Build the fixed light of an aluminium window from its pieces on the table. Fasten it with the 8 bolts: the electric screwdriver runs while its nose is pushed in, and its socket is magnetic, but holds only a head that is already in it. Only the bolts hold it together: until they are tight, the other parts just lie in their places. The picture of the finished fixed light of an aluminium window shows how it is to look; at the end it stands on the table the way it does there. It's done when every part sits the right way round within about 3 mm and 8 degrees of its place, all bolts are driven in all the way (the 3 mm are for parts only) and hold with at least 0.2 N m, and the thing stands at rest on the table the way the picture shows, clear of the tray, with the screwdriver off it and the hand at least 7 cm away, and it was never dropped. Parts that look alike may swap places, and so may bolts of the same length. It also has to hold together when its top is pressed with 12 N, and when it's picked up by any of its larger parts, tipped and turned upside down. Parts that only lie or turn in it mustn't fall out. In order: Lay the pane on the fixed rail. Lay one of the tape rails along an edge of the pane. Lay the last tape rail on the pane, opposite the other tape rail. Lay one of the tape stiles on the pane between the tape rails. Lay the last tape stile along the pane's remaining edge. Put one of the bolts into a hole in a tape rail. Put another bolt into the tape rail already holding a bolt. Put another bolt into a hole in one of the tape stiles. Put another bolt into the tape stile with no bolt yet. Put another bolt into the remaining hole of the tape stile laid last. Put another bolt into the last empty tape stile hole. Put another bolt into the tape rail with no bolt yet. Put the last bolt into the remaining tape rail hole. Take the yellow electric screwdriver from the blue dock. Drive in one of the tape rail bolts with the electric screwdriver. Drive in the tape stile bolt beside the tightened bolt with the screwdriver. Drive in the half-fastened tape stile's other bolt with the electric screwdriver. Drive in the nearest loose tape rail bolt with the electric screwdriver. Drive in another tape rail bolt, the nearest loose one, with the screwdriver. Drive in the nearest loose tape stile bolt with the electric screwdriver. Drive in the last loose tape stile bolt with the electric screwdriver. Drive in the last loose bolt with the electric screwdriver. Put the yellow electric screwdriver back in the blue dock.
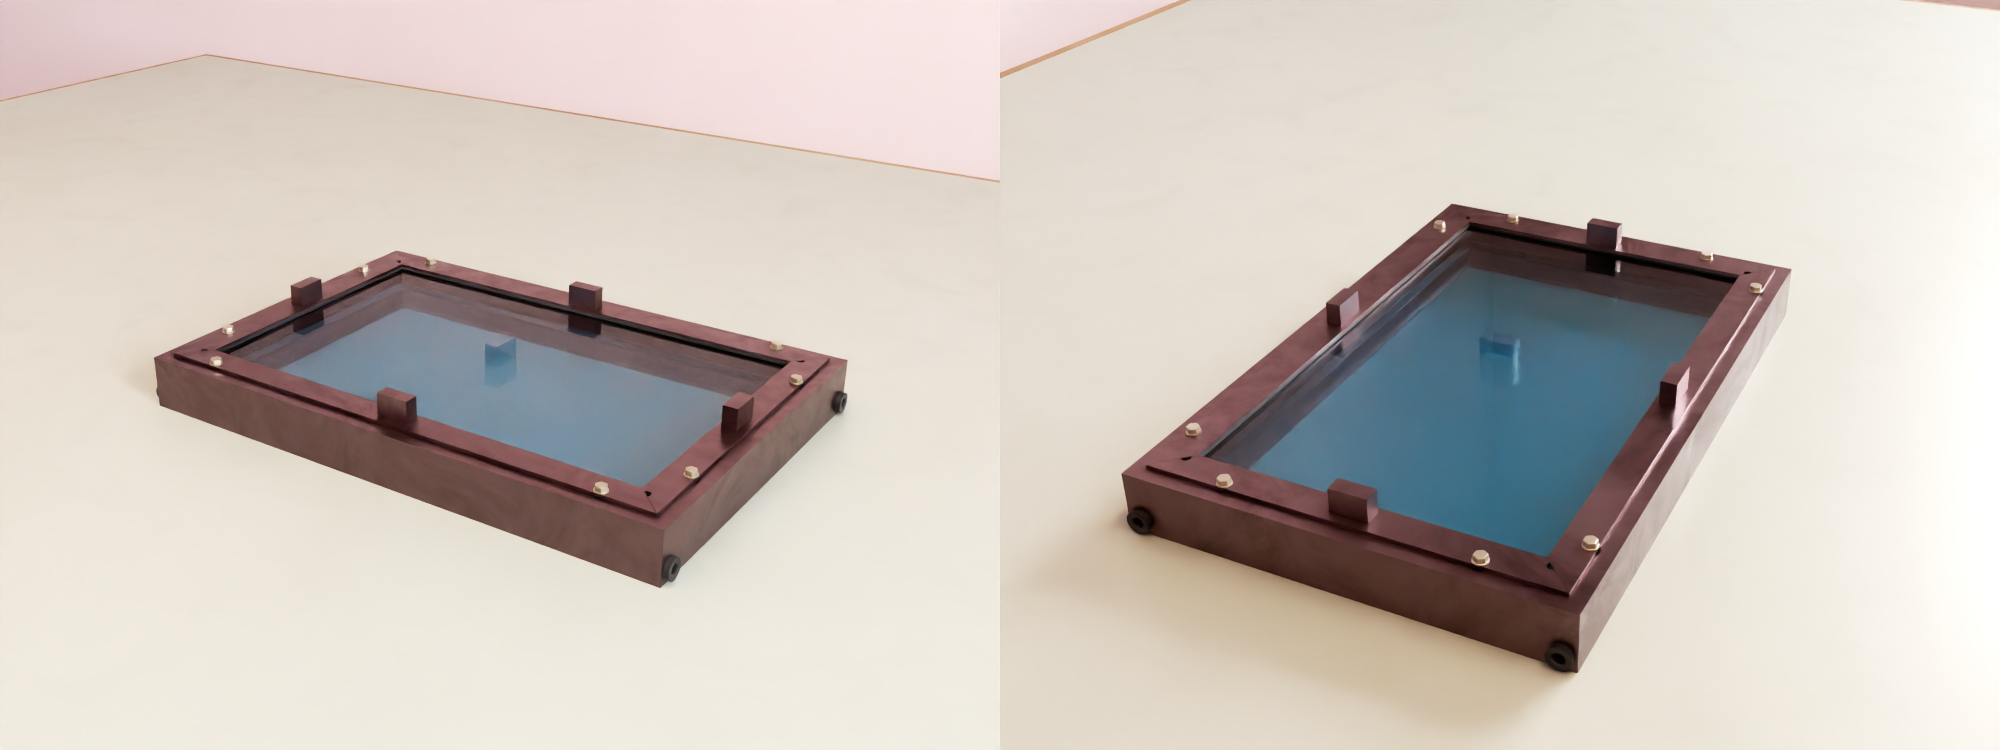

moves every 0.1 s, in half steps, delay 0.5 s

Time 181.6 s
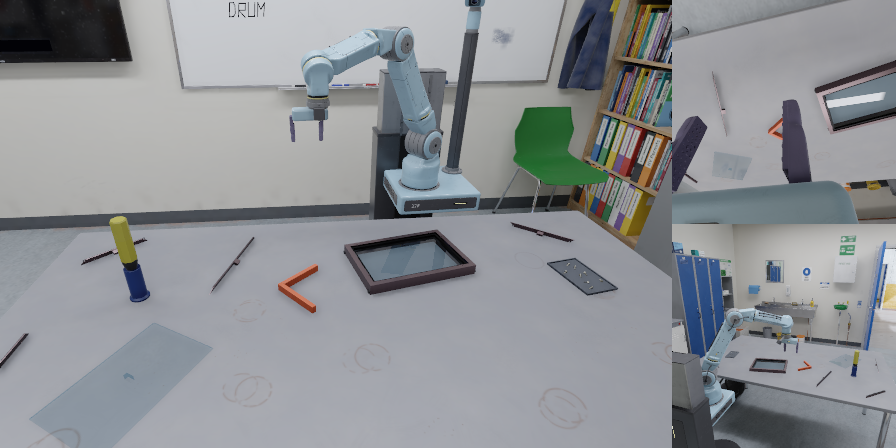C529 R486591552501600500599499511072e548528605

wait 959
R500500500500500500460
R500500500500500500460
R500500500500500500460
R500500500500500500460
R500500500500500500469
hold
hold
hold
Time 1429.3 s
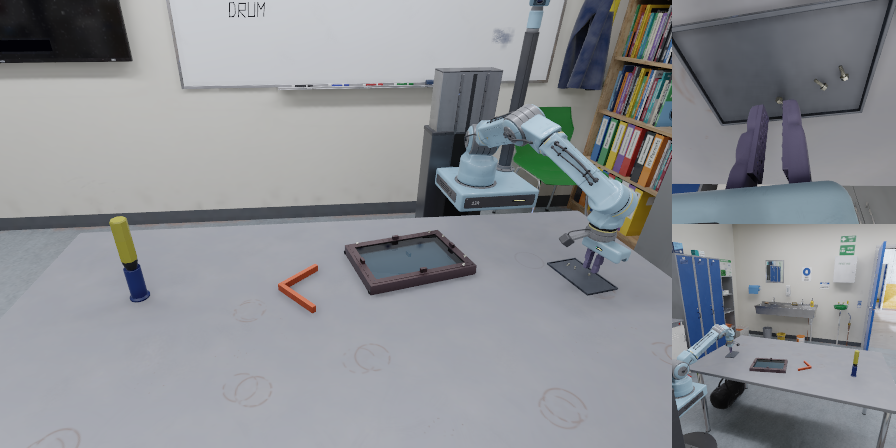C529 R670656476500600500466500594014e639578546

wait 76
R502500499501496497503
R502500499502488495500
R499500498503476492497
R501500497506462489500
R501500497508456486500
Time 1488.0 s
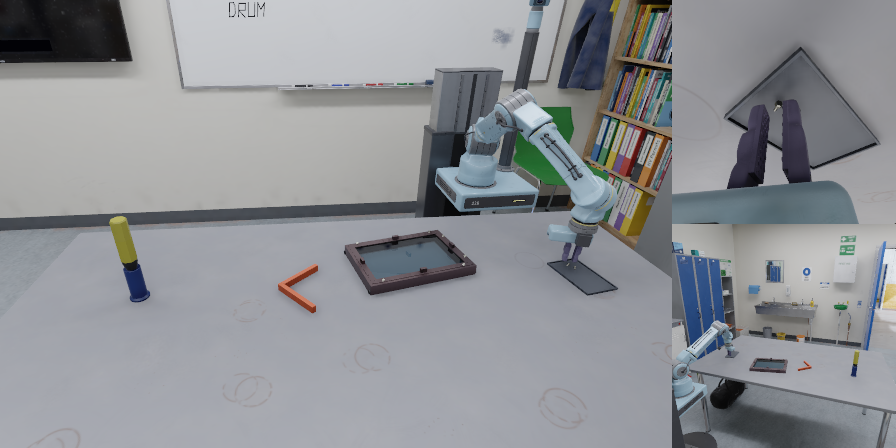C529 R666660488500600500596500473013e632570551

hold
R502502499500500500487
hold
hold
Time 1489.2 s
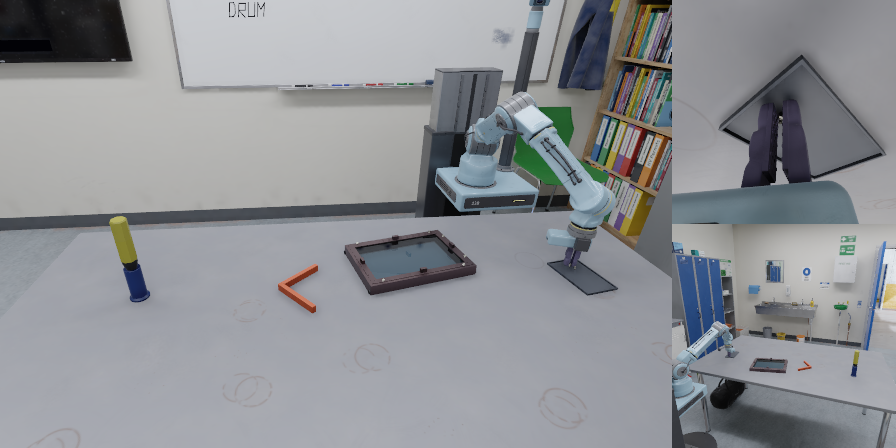C529 R666663488500600500596500473006e633571550

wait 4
R500498500
R499492498
R498488494
R496486489
R493490477
R489496466
R487500460
R488500462e502534484
R492506473
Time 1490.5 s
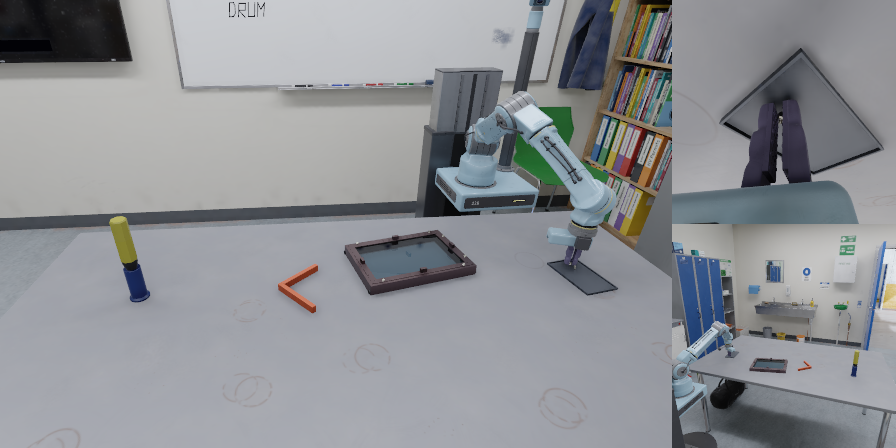C529 R665661487500600500596500473006e633570550

R497512486
R500512496
R501510497
R500506500
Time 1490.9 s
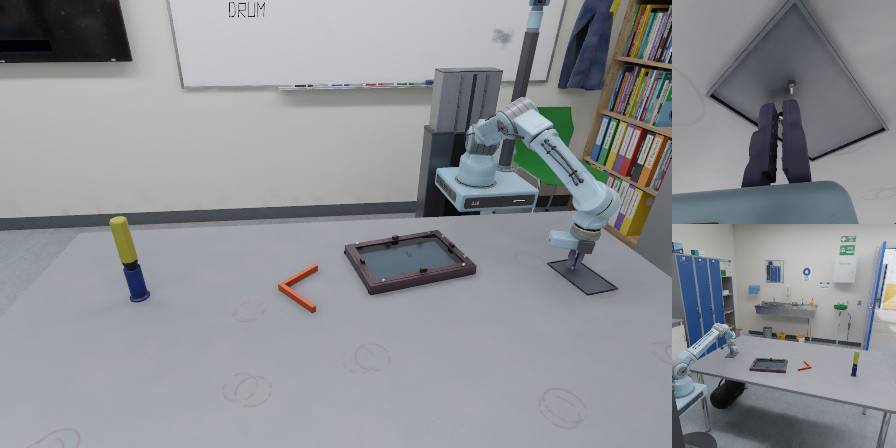C529 R663660479500600500596500473006e634576547

hold
hold
hold
hold
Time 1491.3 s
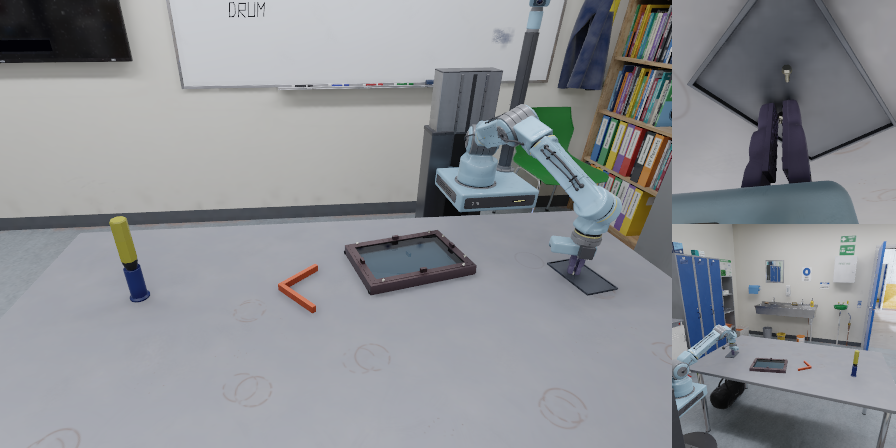C529 R662662477500600500596500473006e634579546

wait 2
R500500500500500500514
R500500500500500500508
hold
R502496499
R504492499
R504484499
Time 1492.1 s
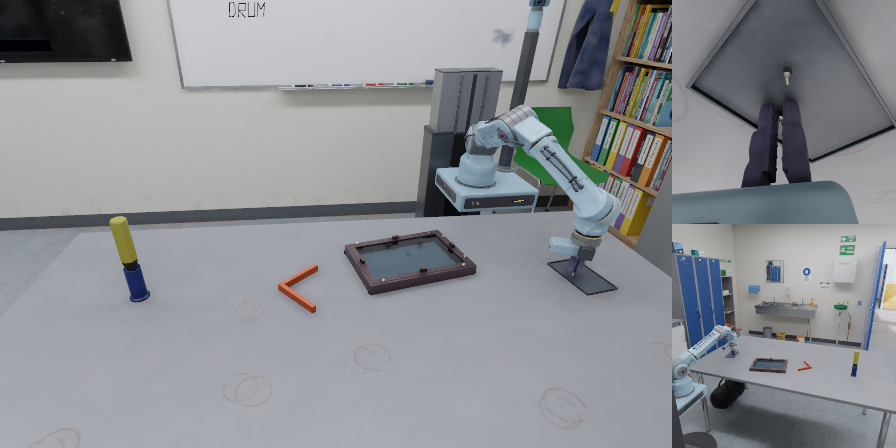C529 R662663477500600500596500473013e634579546

R502476499
R500472500
R500478500
R500486500
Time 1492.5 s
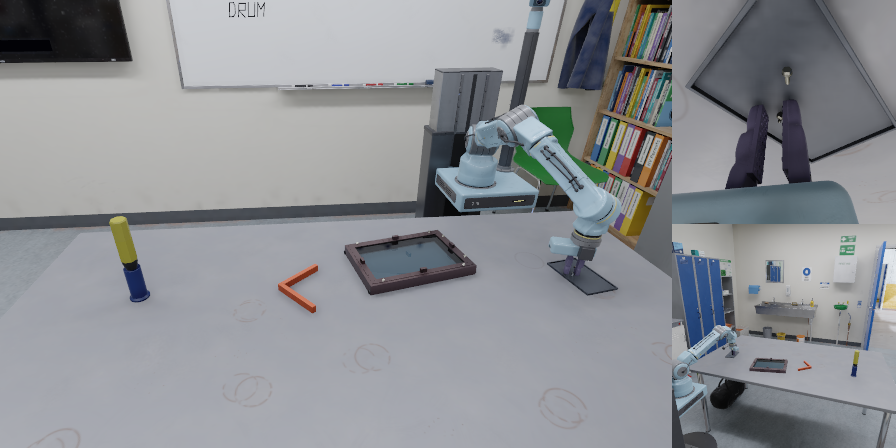C529 R663662477500600500596500473014e634579546

hold
hold
hold
hold
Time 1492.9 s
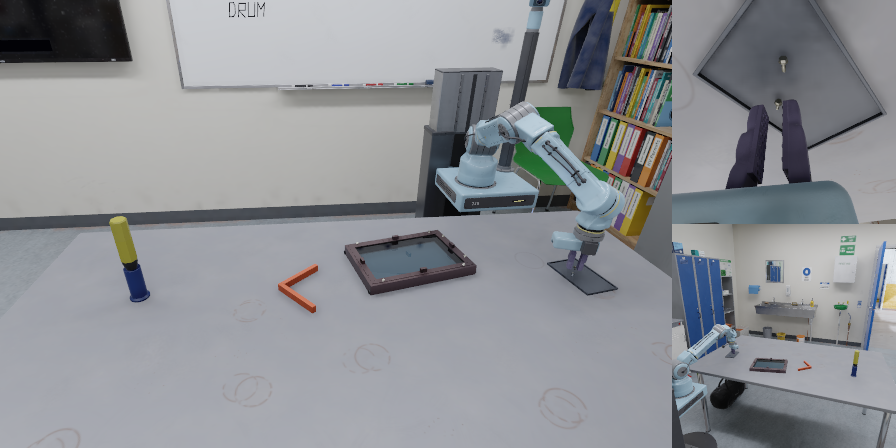C529 R663657477500600500596500473014e635576547

hold
hold
hold
hold
hold
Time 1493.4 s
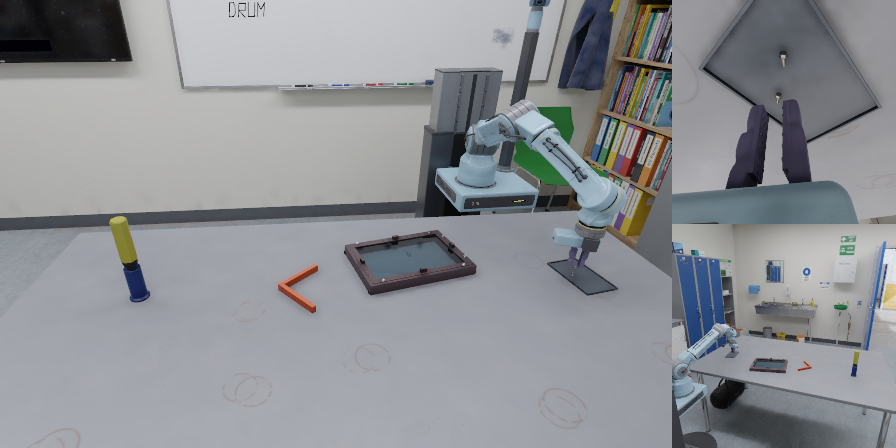C529 R663656477500600500596500473014e635576547

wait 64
R500500500500500500503
R504500505496502501500
R509500514493508503500
R515498522487514505495
R520498529483518506500
R522498528483518506500
R518500523487516505500
R509502514491510504500
R505500507
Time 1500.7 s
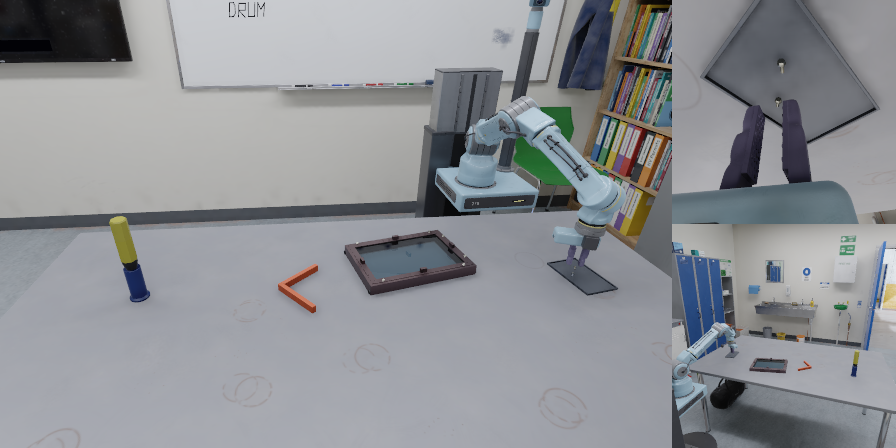C529 R665656480497600493594500466012e635571550

R501500502
hold
hold
hold
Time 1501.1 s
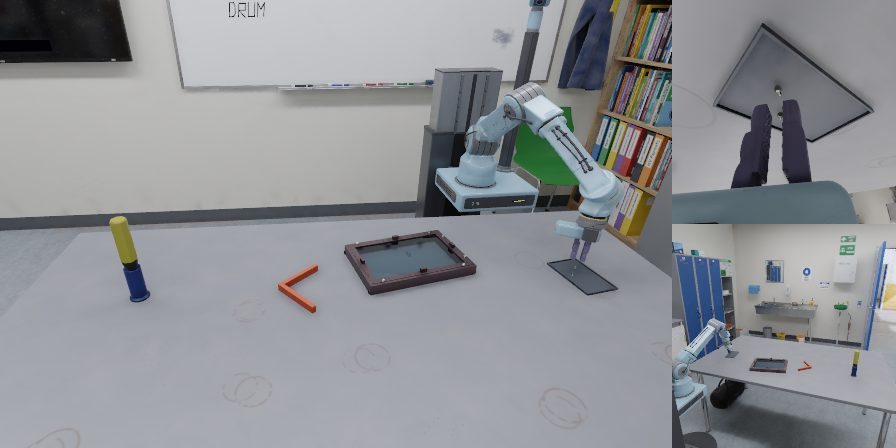C529 R669656484492598484590500457011e639564554

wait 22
R500502500
R500508500
R500516500
R500524500e492514490
R500526500500498500500
R497522499
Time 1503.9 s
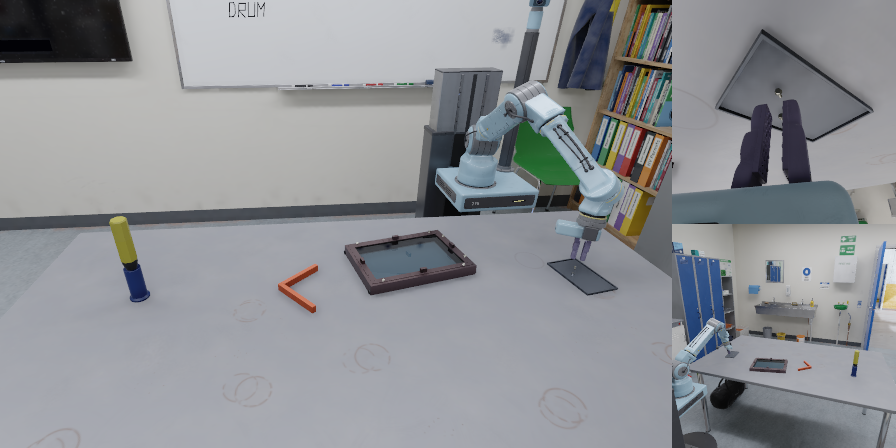C529 R669656484493599484590500457011e639563554

R498514501
R498508501
hold
hold
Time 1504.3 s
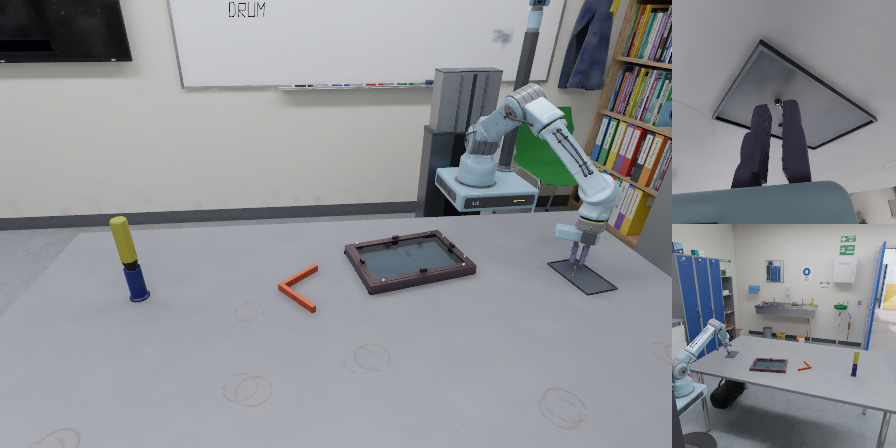C529 R668661484493599485591500458011e638566552

R500502500500500500494
R500502500500500500489
hold
R500502500
hold
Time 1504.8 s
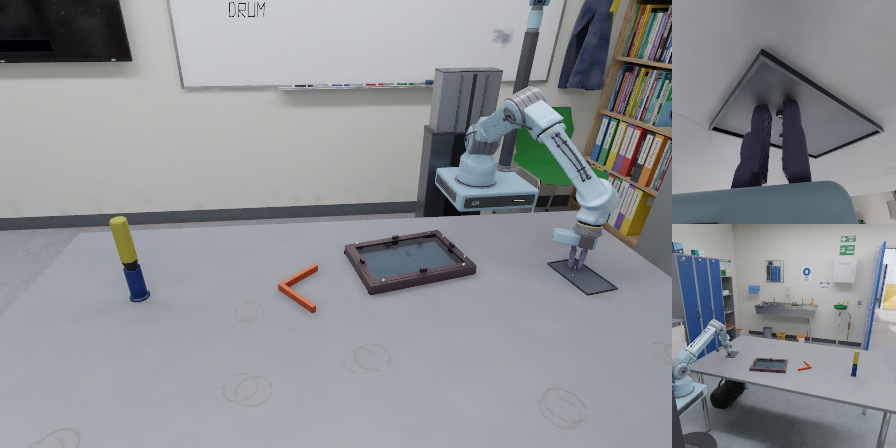C529 R668662484493598484591500458011e638567551

hold
hold
hold
hold
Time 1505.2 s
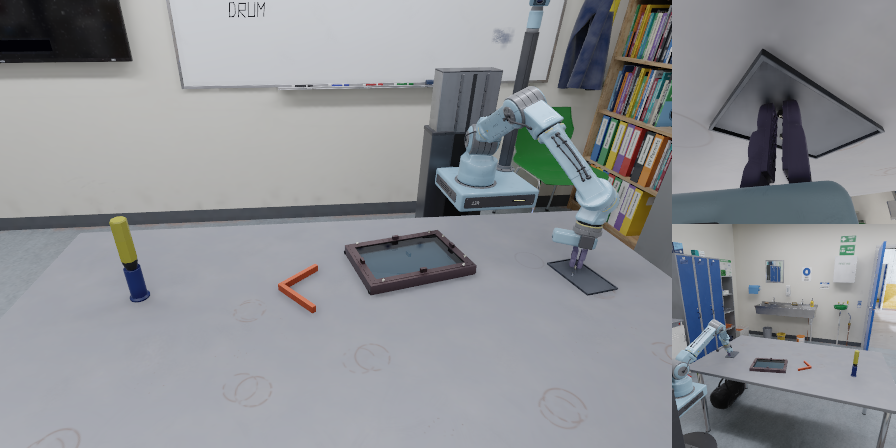C529 R668662484493598484591500458006e638567551

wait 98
R498498501
R494490502501498502500
R485478501501494504500
R466470500503488507500
R445468502505480513500
R423466506508472521500
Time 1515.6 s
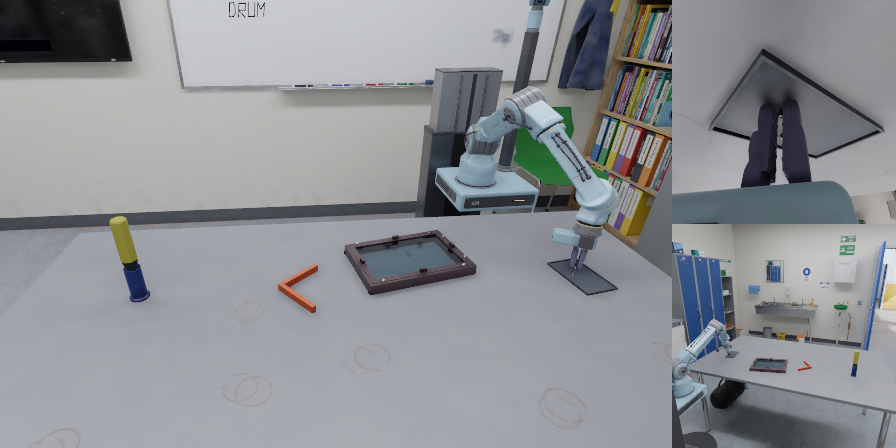C529 R668662484493598484591500458006e638567551

R410470507511468524500
R406474506513468523500
R405480504512468521500
R401482506513466523500e466492513
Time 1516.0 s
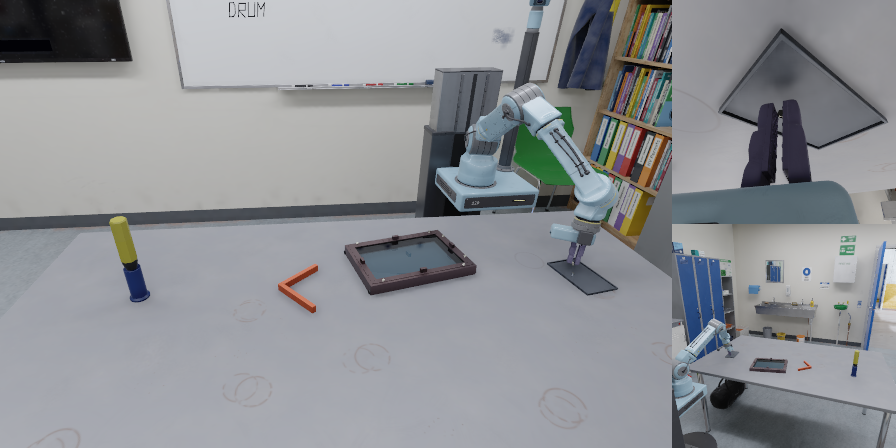C529 R663657485489598485593505464006e636563554

R400484506515466522500
R405486509515468522500
R407486508517470521500
R403488509519468521500
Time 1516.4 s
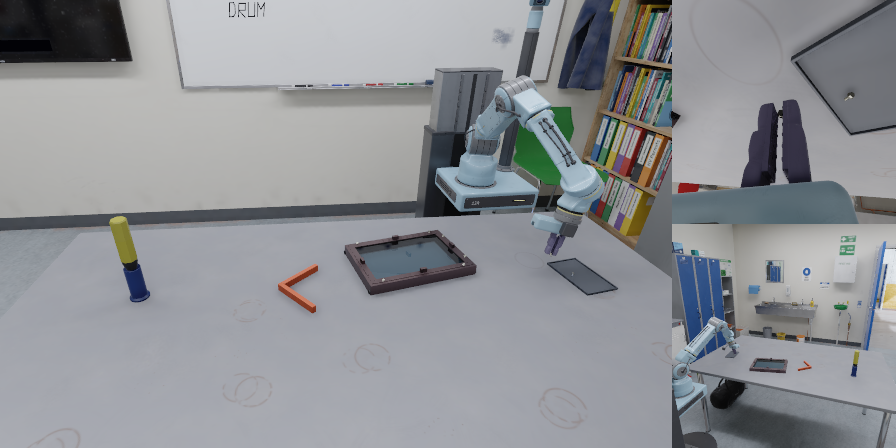C529 R643651486477597489597522489006e630559557

R400490508519468521500
R402492508519470521500
R407492504521472520500e473508502
R401492506522470519500
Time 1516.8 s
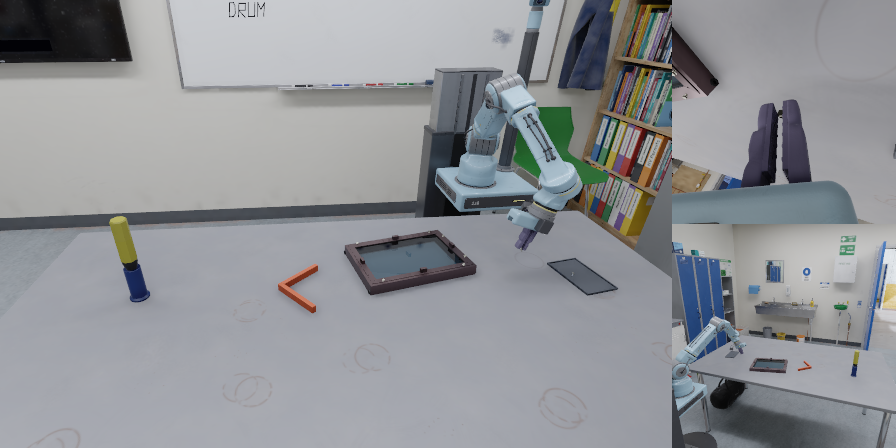C529 R619647488462592493590539519006e624558560

R398490507523470521500
R398490509525472520500
R403492509527472520500
R404492507527472520500
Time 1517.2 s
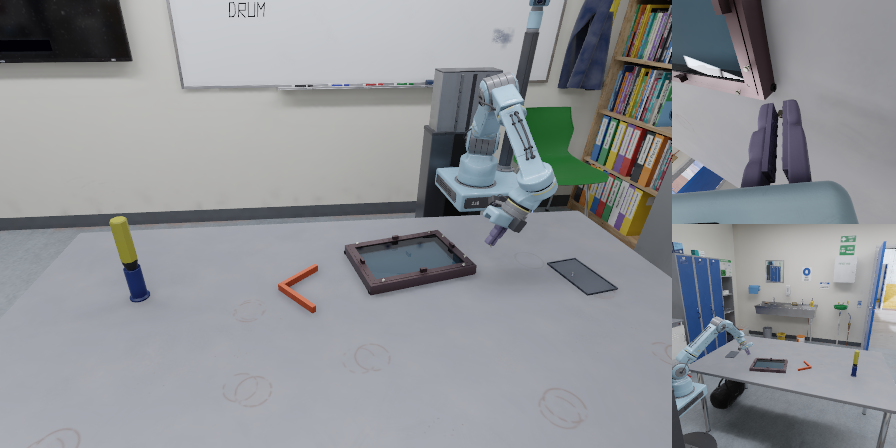C529 R601646489451587495578546543006e619558561

R407494504526474518500
R405494502528476517500e471526496
R401494504529476519500
R402498508529476519500
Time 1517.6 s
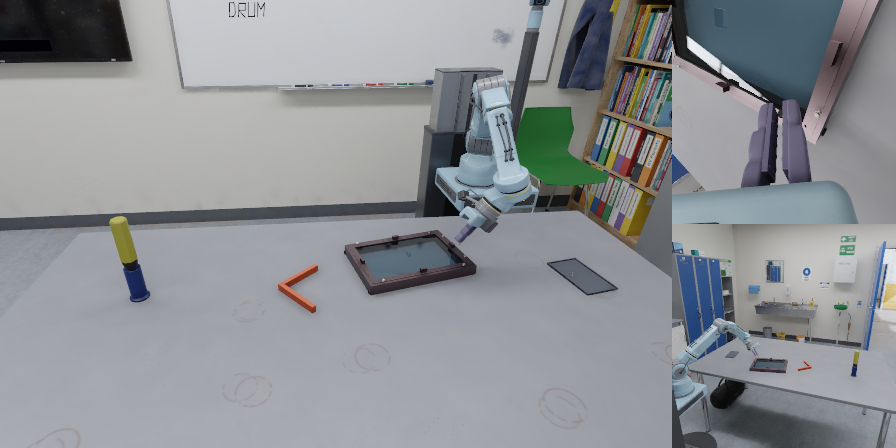C529 R576643491438579499556545570006e614561561

R406500506530476516500
R404504507532478518500
R401508506532480518500
R410514505532480516500
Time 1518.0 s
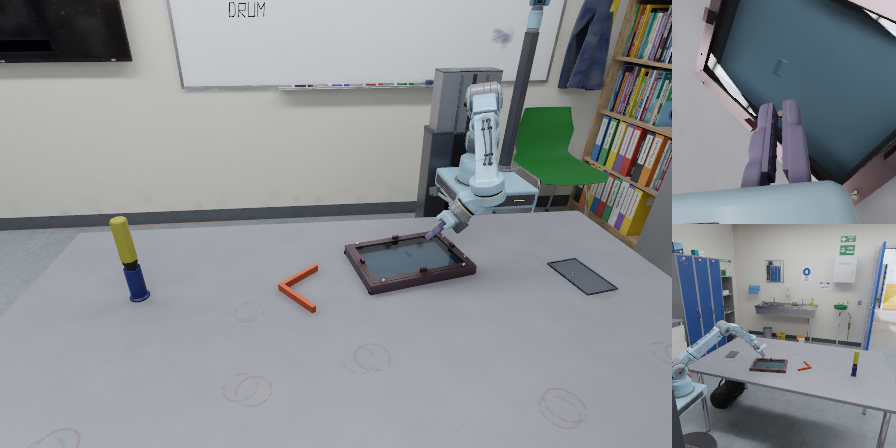C529 R555642492428570502536534587006e608566560

R421516507529482515500e467546493
R438514505522488513500
R456510502514492508500
R478504500508494503500
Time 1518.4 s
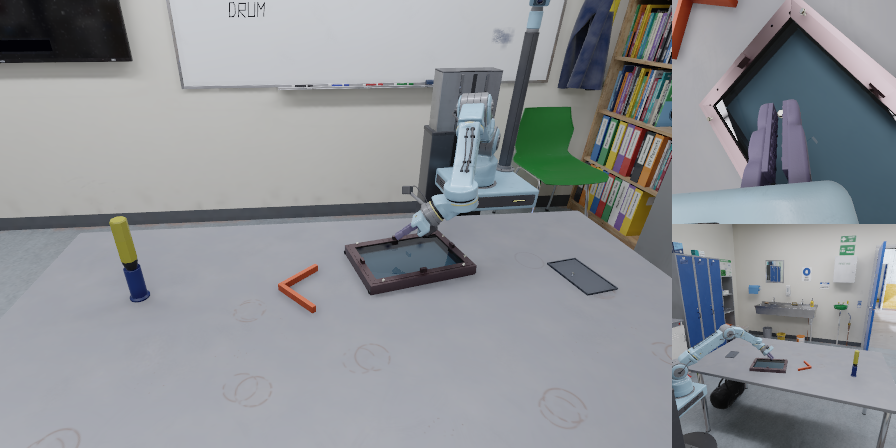C529 R536643493420560505519517597006e602575558

hold
hold
hold
hold
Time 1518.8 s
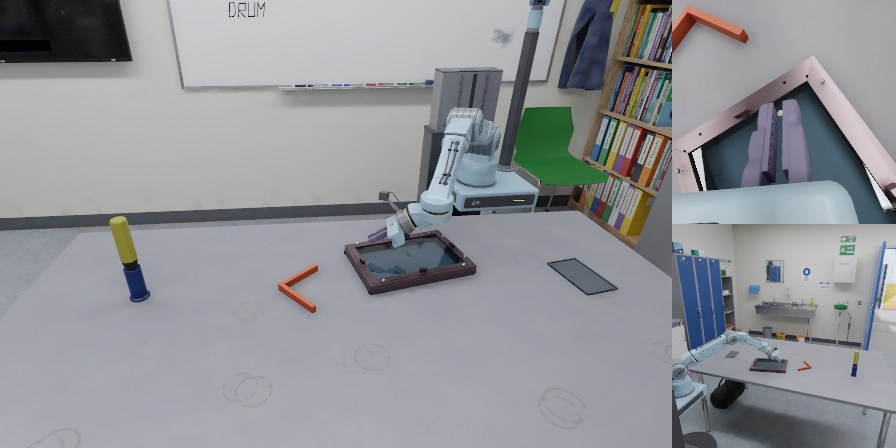C529 R520646494414551506507500600006e597584556

hold
hold
hold
hold
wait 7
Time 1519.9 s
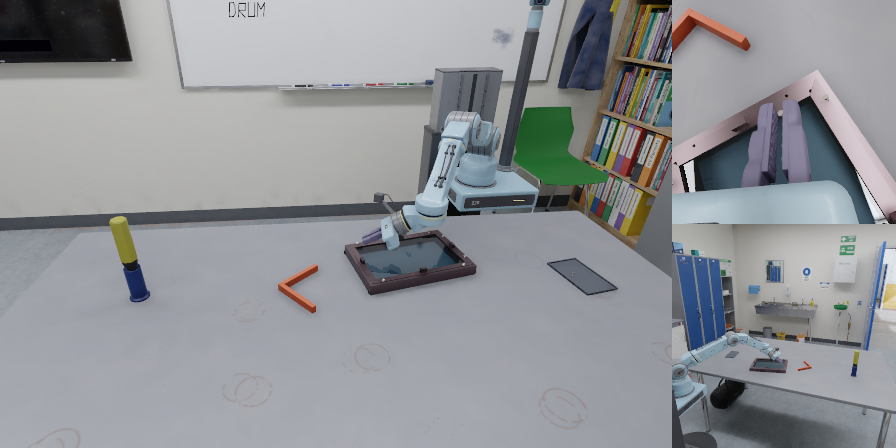C529 R519646494414550506506498600006e596584556

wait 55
R494504502
R485510501
R477514502
R473516502
R475516501
R477518500
R485514499
R494510500
R500508500
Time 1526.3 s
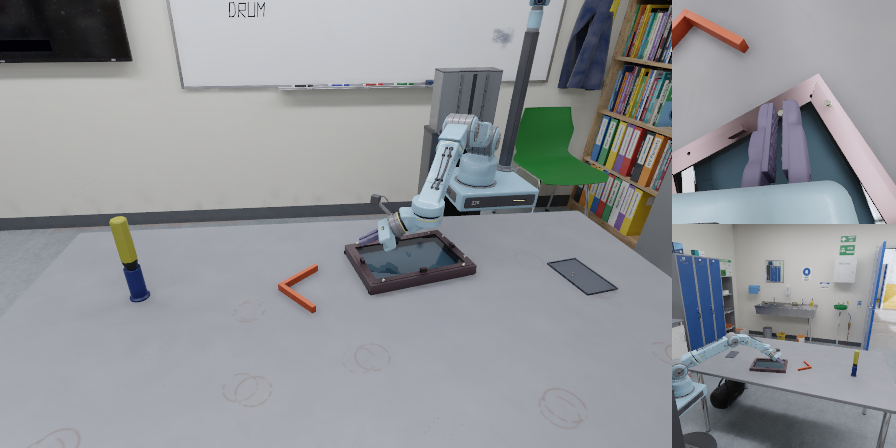C529 R514649495414551506506498600006e594587556

R500506500
R500506500
R500506500
hold
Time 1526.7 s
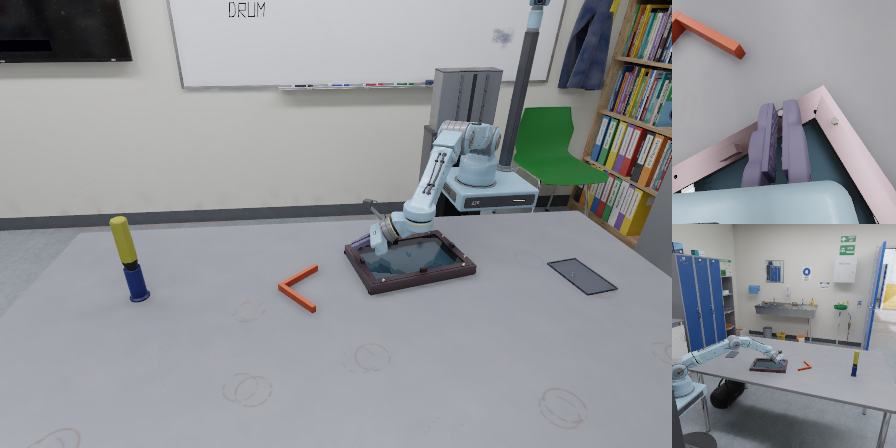C529 R511652495414551506506498600006e592592556

hold
hold
hold
hold
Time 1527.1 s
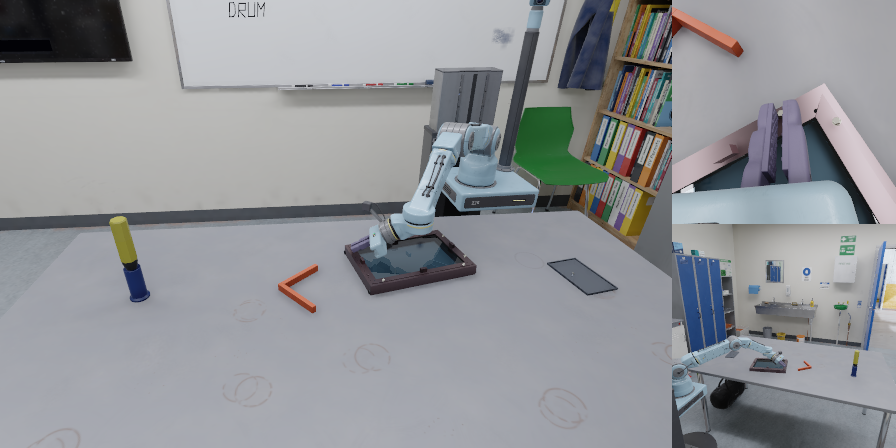C529 R511653495414550506505498600006e592592556

hold
hold
hold
hold
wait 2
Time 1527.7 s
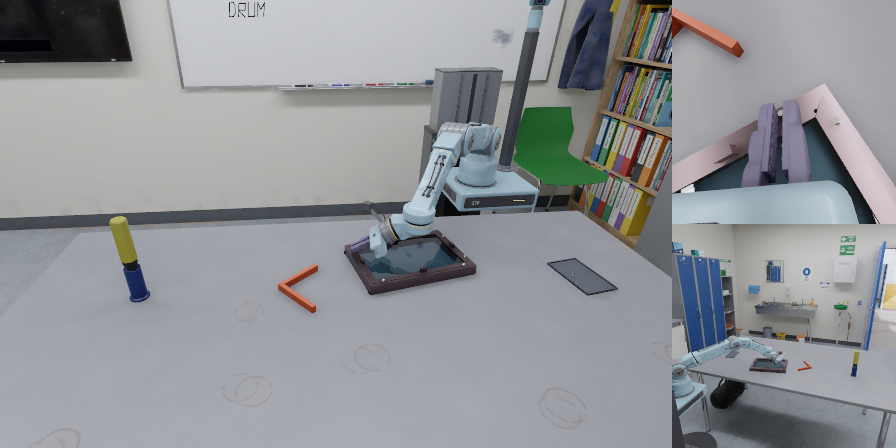C529 R511653495414550506505498600006e592592556

hold
hold
hold
hold
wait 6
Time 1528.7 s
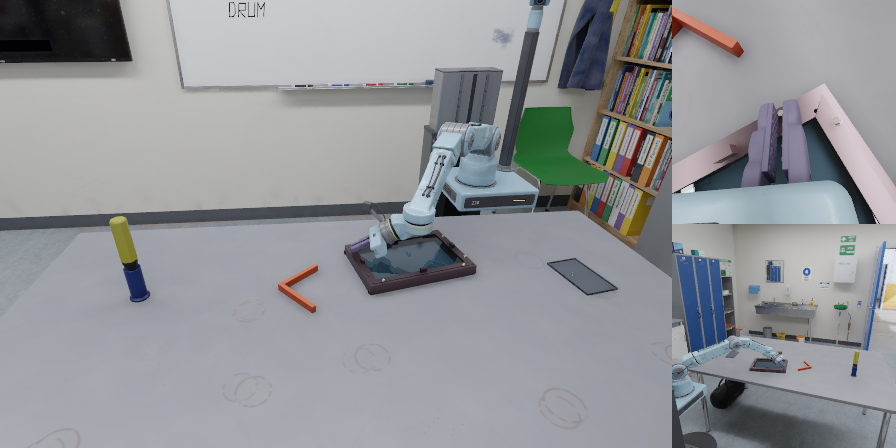C529 R511653495414550506505498600006e592592556

hold
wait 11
R501504502
R499502503
R500502504
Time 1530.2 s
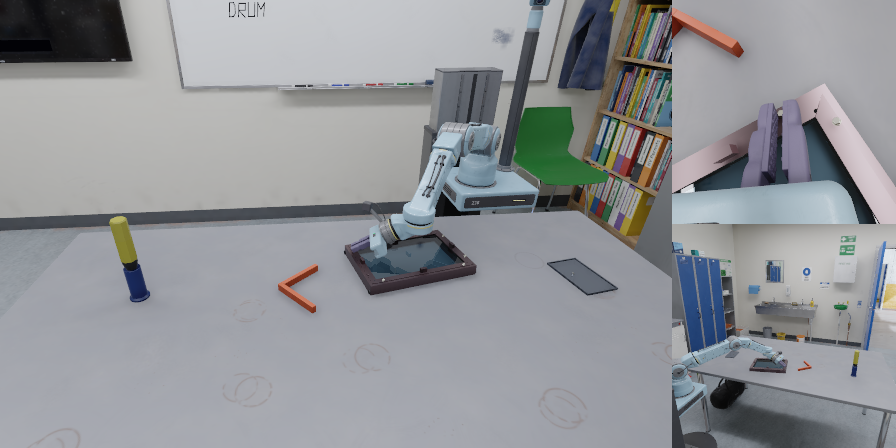C529 R511653495414550506505498600006e592592556

R500502504
hold
hold
R500502500
hold
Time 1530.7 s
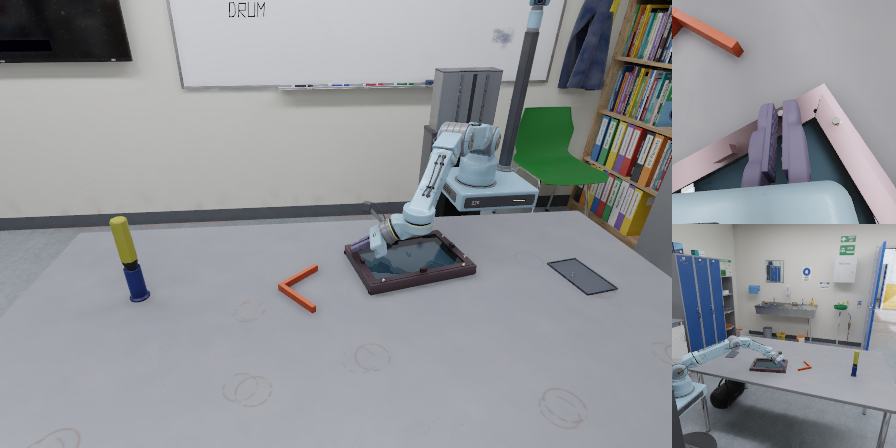C529 R511653495414550506505498600006e592592556

hold
hold
hold
hold
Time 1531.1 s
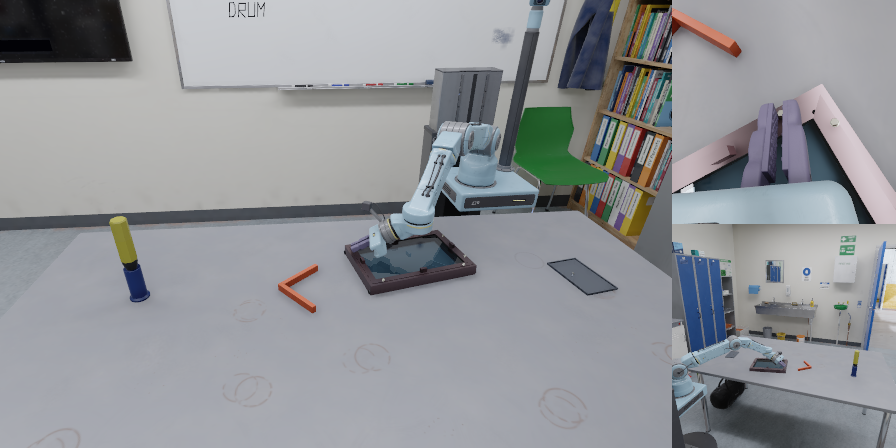C529 R511653496414550506505498600006e592592556

hold
hold
hold
hold
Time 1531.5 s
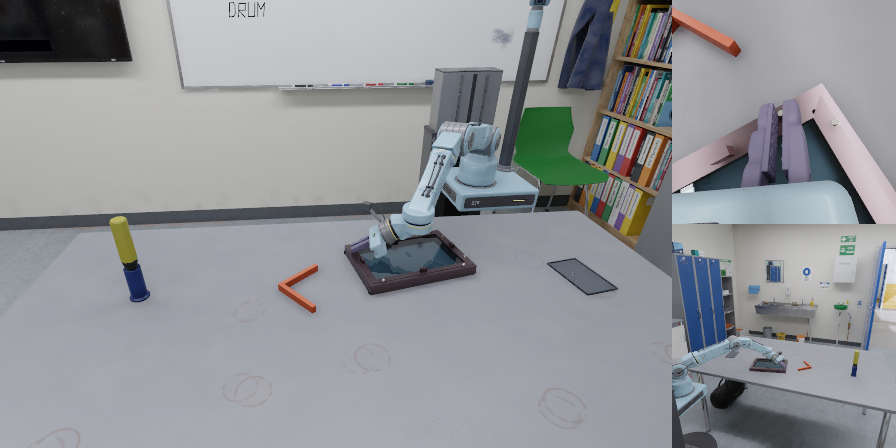C529 R511653496414550506506498600006e592592556

hold
hold
hold
hold
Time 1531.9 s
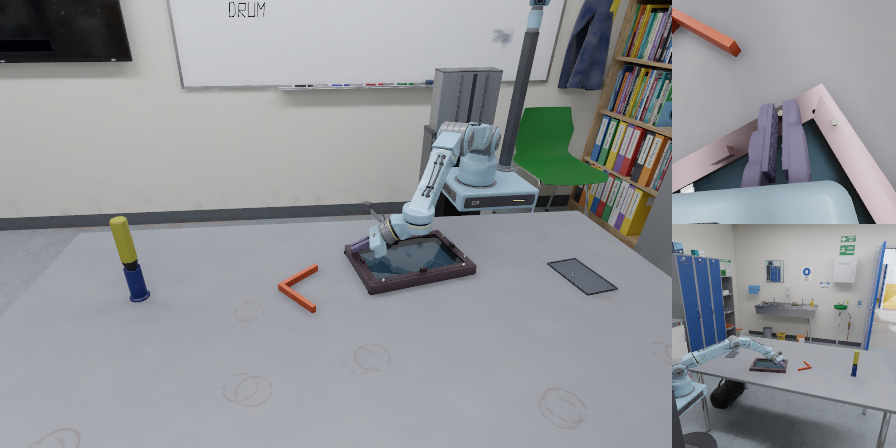C529 R511653496414550506506498600006e592592556

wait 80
R500504500
R499506498
hold
R500502500500500500515
R500500500500500500506
hold
R500500500
hold
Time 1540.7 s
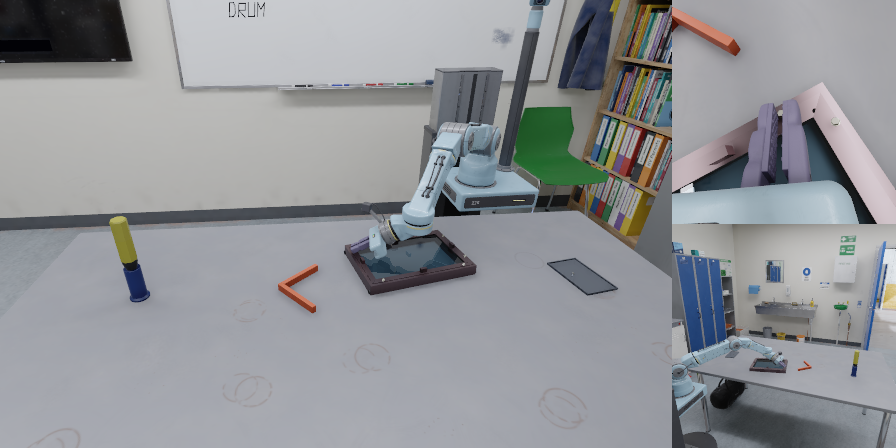C529 R511654495414550506506498600006e592593556

hold
hold
R503498503
R506494504
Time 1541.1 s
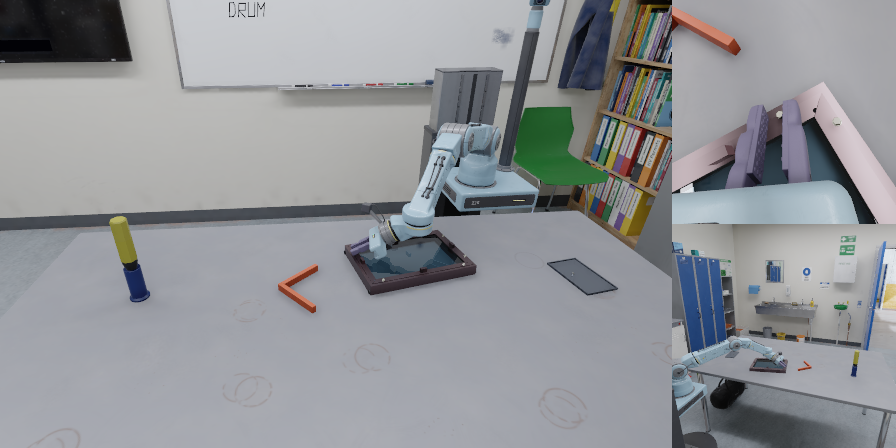C529 R511654495414550506506498600012e592593556

R507488502
R506486500
R506488500
R508488499
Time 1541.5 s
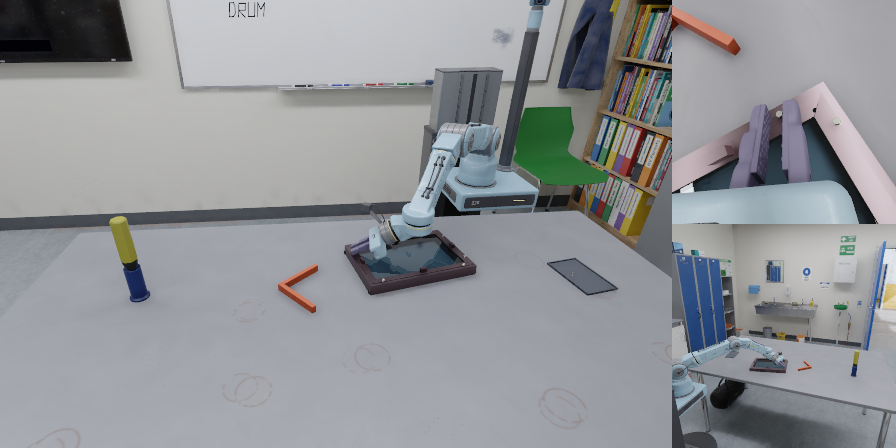C529 R511654495414550506506498600012e592592556

R514486497496502500500
R525484497490506497500
R545480494482510492500
R565478490474514489500e518456508
